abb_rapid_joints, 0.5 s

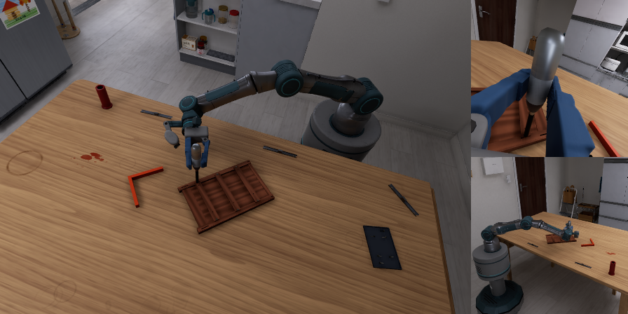R joints 59 67 46 87 82 67, 640 -547 159, 91 41 -9, 41 -91 0, 29. Torso joints 11. Base. Camera 1111 -303 887, -60 -13 -79, -32 94 9
MoveAbsJ [59.3,67.3,46.0,87.4,81.7,67.2], vmax, fine, tool0;
g_MoveTo 29.1;
Set_torso [11.1];
Set_base [0.0,0.0,0.0];

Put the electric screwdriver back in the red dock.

MoveAbsJ [59.1,67.2,45.4,86.5,81.2,67.9], vmax, fine, tool0;
g_MoveTo 0.0;
Set_base [0.0,0.2,0.0];
